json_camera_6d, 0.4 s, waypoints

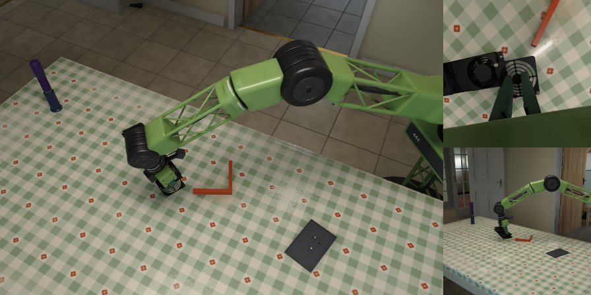R -166 116 1225, 22 48 85, 62 60 -50, 17. Base. Camera 1084, 0 -63 -78
{"arm": {"position": [-0.166, 0.116, 1.225], "rotation": [0.752, -0.637, 0.168, 0.623, 0.604, -0.497], "gripper": 0.017}, "base": [0.000, 0.000, 0.000]}

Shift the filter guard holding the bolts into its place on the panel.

{"arm": {"position": [-0.166, 0.117, 1.223], "rotation": [0.752, -0.636, 0.175, 0.625, 0.603, -0.495], "gripper": 0.000}, "base": [0.000, 0.000, 0.000]}
